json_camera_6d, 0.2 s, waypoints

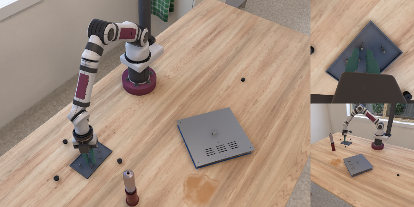R -252 222 1050, 0 75 67, -100 2 -3, 13. Camera 986, 1 -63 -77
{"arm": {"position": [-0.252, 0.222, 1.050], "rotation": [0.036, 0.666, -0.745, -0.999, 0.024, -0.027], "gripper": 0.013}}

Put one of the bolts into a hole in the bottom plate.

{"arm": {"position": [-0.252, 0.225, 1.053], "rotation": [0.043, 0.665, -0.746, -0.999, 0.022, -0.038], "gripper": 0.013}}
